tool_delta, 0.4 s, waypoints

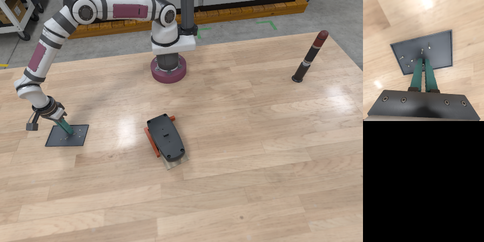R -472 682 424, 0 100 0, -95 0 30, 7. Camera 697, -3 83 56, 100 3 0

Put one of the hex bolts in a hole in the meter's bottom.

R500499496500500500493
